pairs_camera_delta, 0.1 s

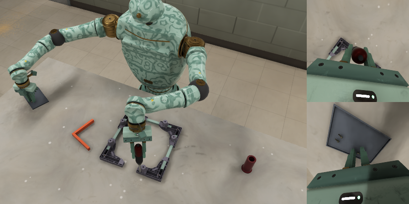R -686 -13 1516, 1 67 74, 98 13 -13, 15. L -59 215 1094, 3 93 37, -100 5 -4, 32. Base. Camera 1134, 0 -67 -74

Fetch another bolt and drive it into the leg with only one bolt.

R: position x=+0 y=+0 z=+0 grip=-1 | L: position x=+0 y=+2 z=+2 rotation rx=+0.3 ry=+0.0 rz=+0.1 grip=-10
